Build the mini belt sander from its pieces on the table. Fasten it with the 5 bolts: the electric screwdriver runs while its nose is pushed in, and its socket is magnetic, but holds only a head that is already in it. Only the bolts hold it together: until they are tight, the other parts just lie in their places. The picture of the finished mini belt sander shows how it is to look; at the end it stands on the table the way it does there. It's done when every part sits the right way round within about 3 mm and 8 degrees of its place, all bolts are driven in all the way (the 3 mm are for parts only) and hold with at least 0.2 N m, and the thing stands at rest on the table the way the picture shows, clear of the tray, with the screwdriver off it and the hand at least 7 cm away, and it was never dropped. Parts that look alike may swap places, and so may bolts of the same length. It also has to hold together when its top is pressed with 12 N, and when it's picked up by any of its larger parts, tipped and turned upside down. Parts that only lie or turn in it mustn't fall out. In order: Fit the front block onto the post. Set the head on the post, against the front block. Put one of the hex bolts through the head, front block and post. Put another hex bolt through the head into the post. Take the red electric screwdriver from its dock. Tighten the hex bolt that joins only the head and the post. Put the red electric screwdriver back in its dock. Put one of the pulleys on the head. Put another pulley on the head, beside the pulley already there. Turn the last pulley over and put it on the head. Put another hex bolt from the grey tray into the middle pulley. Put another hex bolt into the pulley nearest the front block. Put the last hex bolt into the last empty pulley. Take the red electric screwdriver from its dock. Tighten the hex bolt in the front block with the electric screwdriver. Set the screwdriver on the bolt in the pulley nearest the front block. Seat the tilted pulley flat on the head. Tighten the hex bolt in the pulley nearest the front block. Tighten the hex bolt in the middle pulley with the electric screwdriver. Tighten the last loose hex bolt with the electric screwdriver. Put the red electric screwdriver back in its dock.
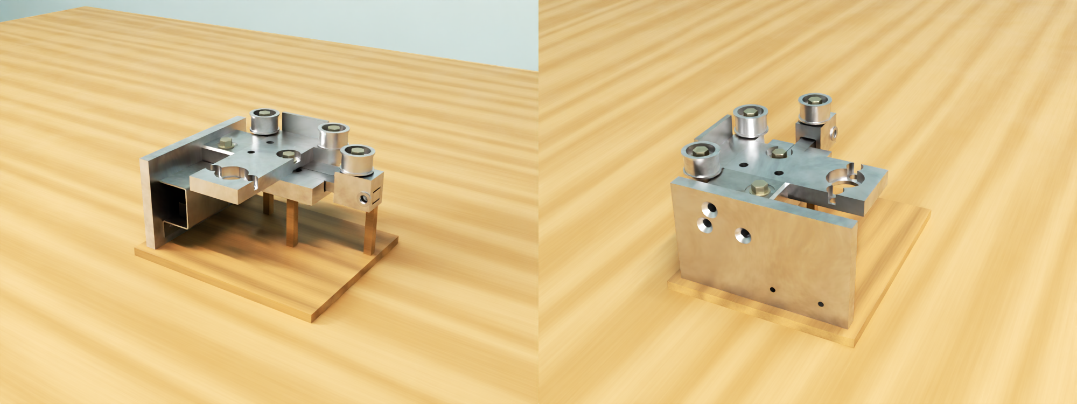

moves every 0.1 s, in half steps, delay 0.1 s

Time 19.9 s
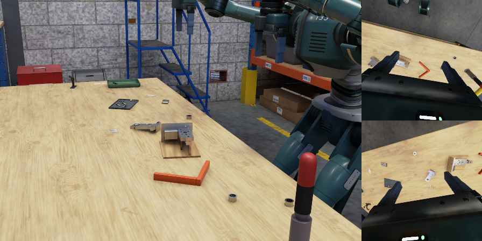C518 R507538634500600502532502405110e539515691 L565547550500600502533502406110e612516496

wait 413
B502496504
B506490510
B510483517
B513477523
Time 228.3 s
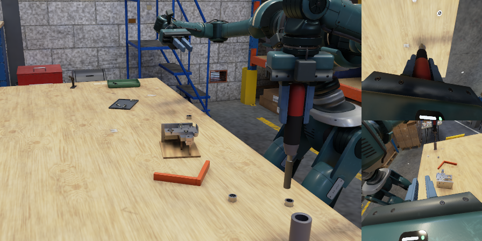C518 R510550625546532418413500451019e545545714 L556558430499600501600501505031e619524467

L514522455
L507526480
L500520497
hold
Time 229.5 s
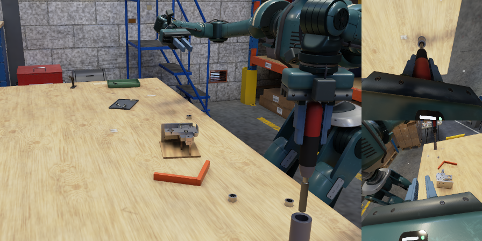C518 R510550625546532418413500451019e545545714 L559564422499600500600501505031e618526467

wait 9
L500500500
L500510500
L502522499
L502530499
L499538498
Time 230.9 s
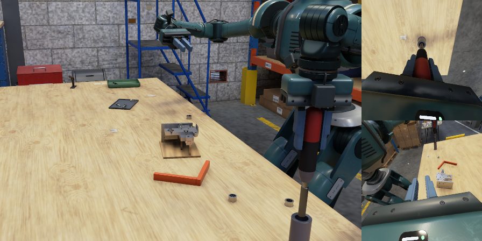C518 R510550625546532418413500451019e545545714 L559567422499600500600501505031e618526467

L498550501
L500558500
L502558499
L502550499
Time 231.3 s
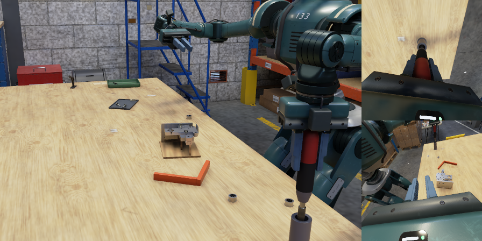C518 R510550625546532418413500451019e545545714 L559578422499600500600501505031e620530467

L503536500
L503522500
L500514500
L500510500
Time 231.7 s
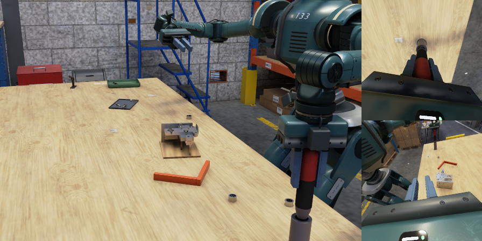C518 R510550625546532418413500451019e545545714 L559586422498600500600501505031e620532467

hold
hold
hold
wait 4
L498500501
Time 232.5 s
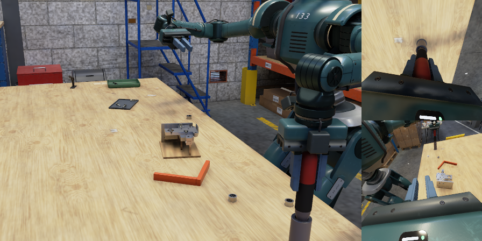C518 R510550625546532418413500451019e545545714 L559587422499600500600501505031e620533467

L498504501
L500508500
hold
L500502500500500500525
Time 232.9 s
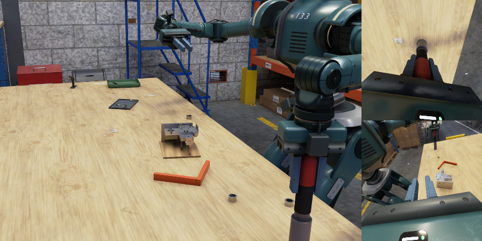C518 R510550625546532418413500451019e545545714 L559588422498600501600501505031e620533467

hold
hold
hold
hold
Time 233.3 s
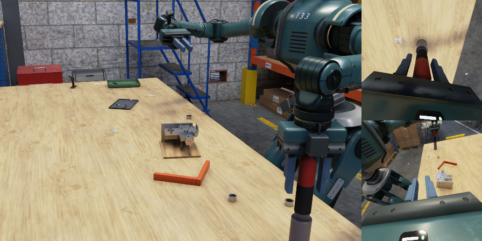C518 R510550625546532418413500451019e545545714 L559588422499600501600501505054e620533467

hold
L501500502
L501500512
L499500526
L497500547
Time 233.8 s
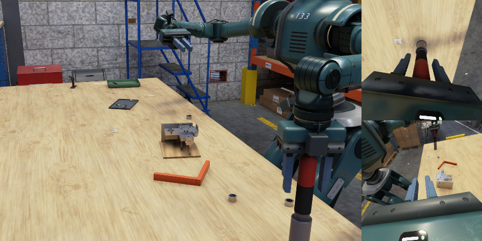C518 R510550625546532418413500451019e545545714 L559588424499600500600501505056e621533467

L496500565
L496502575
L497502577
L496500570
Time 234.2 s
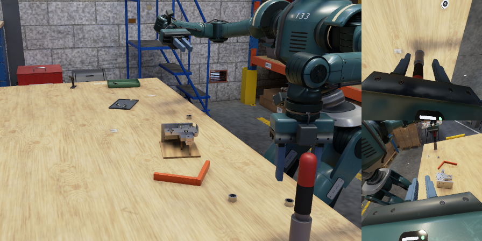C518 R510550625546532418413500451019e545545714 L558588439499600500600501505056e629533466

L497498557500500500500
L498498538
L498500524
hold
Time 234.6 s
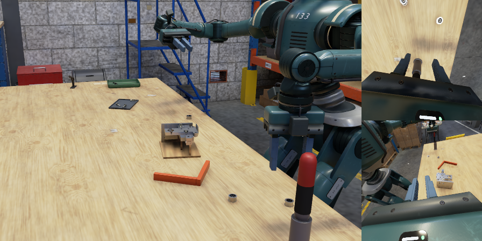C518 R510550625546532418413500451019e545545714 L558588448499600500600501505056e631533467

L500500503
hold
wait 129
R500502500501500502533
R501512504507502502500
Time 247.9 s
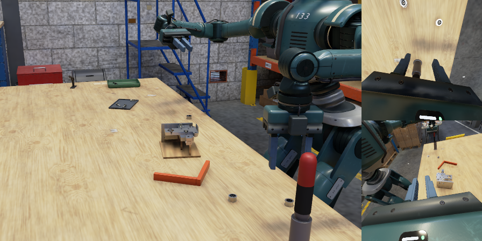C518 R510550625546532418413500451019e545545714 L558588448499600500600501505056e631533467

R502528509515502507500
R503554515528504511500
R504578522540506518500
R506594528551506522500
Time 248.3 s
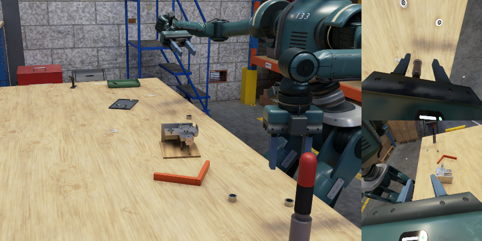C518 R510558626542547422412501453052e547543716 L558588448499600500600501505056e631533467

R508598534555508524500
R506598535555508524500
R504596536555508524500
R502596536555508524500
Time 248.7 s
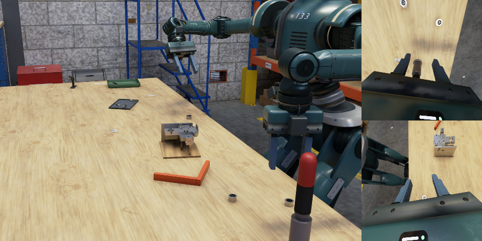C518 R512579633528579445409504459052e549541717 L558588448499600500600501505056e631533467

R499598536555508524500
R502598536554506523500
R502596536554506523500
R501586532547506520500
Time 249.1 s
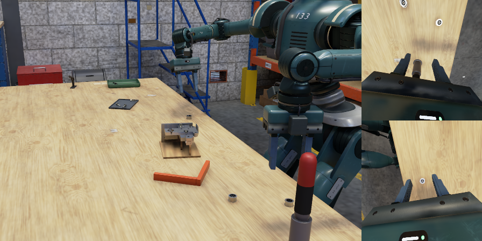C518 R512598639514596474407504464052e548544716 L558588448499600500600501505056e631533467

R501570524535506517500
R502550516520504510500
R500530507508500504500
R501514502
